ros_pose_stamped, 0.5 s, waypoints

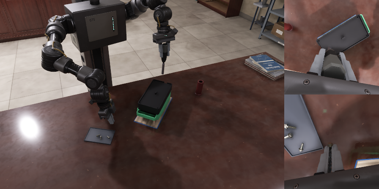R 644 -217 52, 10 16 -98, -72 69 4, 4. L 604 156 340, 23 -4 -97, -16 -99 0, 29. Base. Camera 1420 -508 922, -65 41 -64, 54 84 0
right_pose: {position: {x: 0.6440, y: -0.2165, z: 0.0525}, orientation: {x: -0.389, y: 0.916, z: 0.056, w: 0.079}}
right_gripper: {position: 0.0038}
left_pose: {position: {x: 0.6041, y: 0.1560, z: 0.3401}, orientation: {x: 0.990, y: -0.080, z: 0.119, w: 0.011}}
left_gripper: {position: 0.0290}
base: {forward: 0.0000, left: 0.0000, turn_left: 0.000}

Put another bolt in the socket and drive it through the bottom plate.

right_pose: {position: {x: 0.6150, y: -0.1882, z: 0.0554}, orientation: {x: -0.635, y: 0.745, z: 0.066, w: 0.192}}
right_gripper: {position: 0.0003}
left_pose: {position: {x: 0.5843, y: 0.1181, z: 0.3227}, orientation: {x: 0.986, y: -0.114, z: 0.117, w: 0.017}}
left_gripper: {position: 0.0000}
base: {forward: 0.0002, left: 0.0000, turn_left: -0.001}
